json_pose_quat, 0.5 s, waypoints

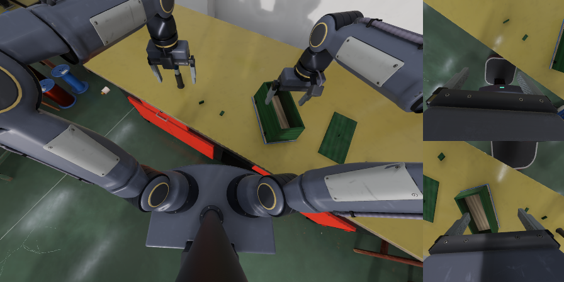R 373 -244 1057, 0 0 -100, 0 100 0, 110. L 421 145 1094, 1 0 -100, 0 -100 0, 110. Base. Camera 30 3 1469, 39 2 -92, 5 -100 0
{"right": {"position": [0.373, -0.244, 1.057], "rotation": [0.001, 0.000, -1.000, 0.000], "gripper": 0.110}, "left": {"position": [0.421, 0.145, 1.094], "rotation": [0.001, -1.000, -0.001, -0.004], "gripper": 0.110}, "base": [0.000, 0.000, 0.000]}

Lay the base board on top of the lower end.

{"right": {"position": [0.378, -0.364, 1.001], "rotation": [0.000, 0.141, -0.990, 0.002], "gripper": 0.070}, "base": [0.000, 0.000, 0.001]}
